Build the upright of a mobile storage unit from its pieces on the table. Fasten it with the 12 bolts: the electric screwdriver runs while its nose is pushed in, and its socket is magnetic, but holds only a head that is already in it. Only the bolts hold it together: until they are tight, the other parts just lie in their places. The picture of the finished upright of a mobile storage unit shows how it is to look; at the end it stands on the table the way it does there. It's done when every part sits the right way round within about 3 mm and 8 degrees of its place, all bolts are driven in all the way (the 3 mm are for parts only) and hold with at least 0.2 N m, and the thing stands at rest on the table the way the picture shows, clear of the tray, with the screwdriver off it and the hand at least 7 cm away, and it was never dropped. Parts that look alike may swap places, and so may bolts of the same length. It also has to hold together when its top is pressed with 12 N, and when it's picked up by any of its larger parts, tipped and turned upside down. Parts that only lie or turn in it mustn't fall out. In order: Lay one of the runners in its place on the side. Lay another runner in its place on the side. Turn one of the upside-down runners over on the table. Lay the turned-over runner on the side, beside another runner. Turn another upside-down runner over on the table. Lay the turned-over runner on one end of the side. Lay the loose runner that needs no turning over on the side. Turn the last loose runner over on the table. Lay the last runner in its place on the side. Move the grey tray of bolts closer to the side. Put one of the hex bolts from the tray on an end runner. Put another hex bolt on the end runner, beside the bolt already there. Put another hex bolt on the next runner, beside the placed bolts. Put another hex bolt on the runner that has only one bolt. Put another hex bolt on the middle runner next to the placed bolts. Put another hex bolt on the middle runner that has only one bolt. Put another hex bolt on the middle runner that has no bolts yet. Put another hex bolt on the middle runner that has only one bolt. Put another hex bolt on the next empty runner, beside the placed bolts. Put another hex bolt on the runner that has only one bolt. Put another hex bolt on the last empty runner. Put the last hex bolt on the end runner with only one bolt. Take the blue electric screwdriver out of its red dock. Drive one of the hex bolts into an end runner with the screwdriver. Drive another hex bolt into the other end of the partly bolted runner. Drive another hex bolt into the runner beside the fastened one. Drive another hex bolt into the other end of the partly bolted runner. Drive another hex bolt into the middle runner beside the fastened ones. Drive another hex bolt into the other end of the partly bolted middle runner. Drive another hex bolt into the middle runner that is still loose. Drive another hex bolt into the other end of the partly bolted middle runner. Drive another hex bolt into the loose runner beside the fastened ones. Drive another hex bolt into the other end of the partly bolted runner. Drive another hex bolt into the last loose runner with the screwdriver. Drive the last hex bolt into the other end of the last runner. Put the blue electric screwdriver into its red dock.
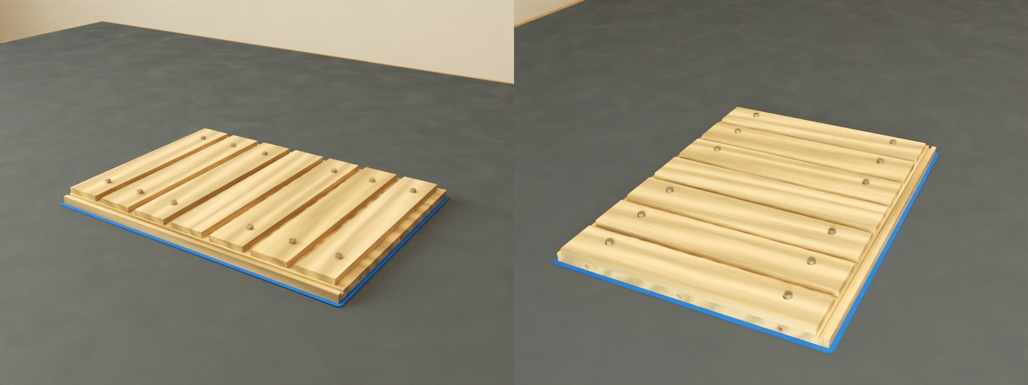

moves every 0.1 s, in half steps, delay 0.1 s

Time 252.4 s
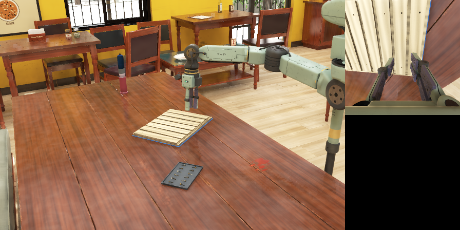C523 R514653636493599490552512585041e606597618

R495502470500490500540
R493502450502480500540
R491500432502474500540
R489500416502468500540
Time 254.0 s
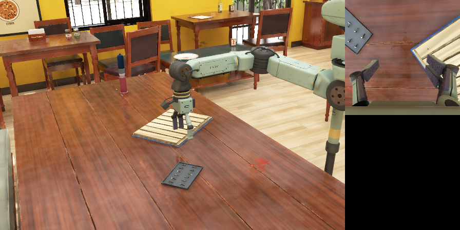C523 R504653560502600496457504590108e584594603

R490498400500462502500
R489500398500462502500
R488500400502464502500
R486502403502464502500
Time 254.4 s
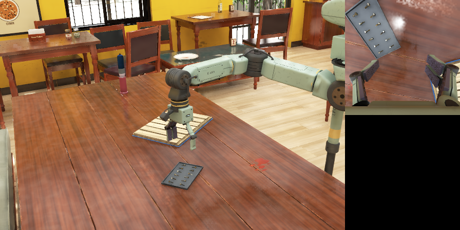C523 R502653538502600498433502575109e575594591

R486502403500462502500
R487504405501464504500
R486506411501468504500
R489510425500474502500
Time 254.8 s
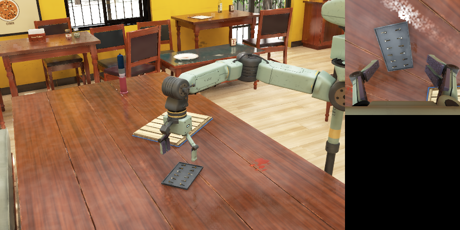C523 R499653517500600500416500554108e566595578

R492512446500480502500
R495512470500488502500
R497510486
hold
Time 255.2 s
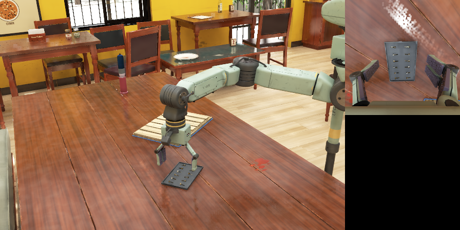C523 R498656509500600501411500545108e563596571

hold
hold
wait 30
R500502502
R503506505
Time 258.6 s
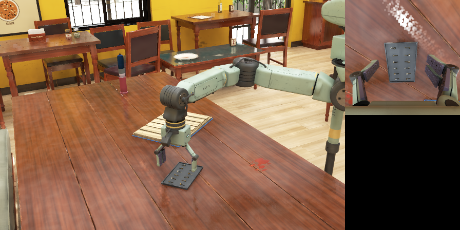C523 R498656509499600500411499545108e564596572

R507512511500498500503
R510520518
R514528524500498500500
R516530523498496500494
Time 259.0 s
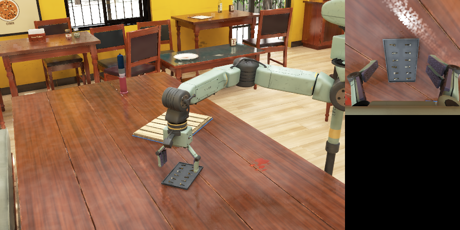C523 R500660513499600500410499544111e565598576

R513530520
R509524514
R504520507
R502516502
